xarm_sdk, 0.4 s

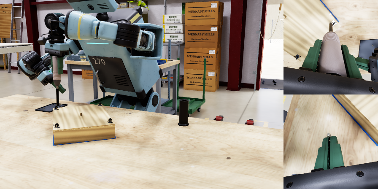R 407 -11 876, -35 60 -72, 87 50 0, 2. L 507 99 995, 1 -7 -100, -2 -100 7, 34. Base. Camera 1254 1145 1168, -77 -60 -22, -61 79 -1
right.set_servo_cartesian([406.9, -10.7, 875.8, 179.9, -44.3, 120.2])
right.set_gripper_position(12)
left.set_servo_cartesian([507.3, 98.6, 994.8, 175.9, -0.5, -0.8])
left.set_gripper_position(259)
base.move(0.0, 0.0, 0.0)

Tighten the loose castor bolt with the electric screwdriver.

right.set_servo_cartesian([407.2, -11.0, 875.6, 179.9, -44.3, 120.1])
right.set_gripper_position(0)
left.set_servo_cartesian([512.5, 75.4, 1024.4, 179.9, -0.5, -0.9])
left.set_gripper_position(5)
base.move(0.1, 0.0, 0.0)
